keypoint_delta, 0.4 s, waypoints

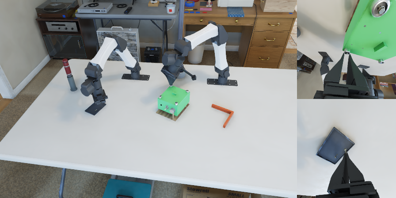R -342 935 1121, 4 100 -2, 94 -3 34, 1. L 94 853 1170, -41 89 21, -43 1 -90, 14. Camera 979, -3 64 77, 100 5 0

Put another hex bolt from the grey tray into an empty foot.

R557460503541496486534491472 L512473497485492482485495495
